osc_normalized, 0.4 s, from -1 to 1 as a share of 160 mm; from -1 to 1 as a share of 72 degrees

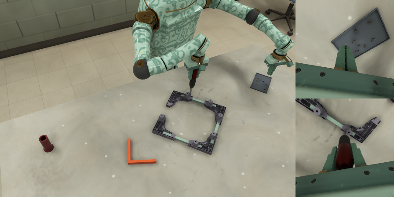R 433 -177 176, -2 1 -100, -30 -95 0, 32. L 627 295 65, 0 0 -100, -47 -88 0, 2. Base. Camera 1024 -966 1086, -51 42 -75, 63 78 0

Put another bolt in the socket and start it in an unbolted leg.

[-0.005, 0.005, 0.026, -0.004, 0.000, 0.000, 1.00, -0.013, -0.025, 0.008, -0.013, 0.001, 0.068, 1.00, 0.000, 0.000, 0.000]
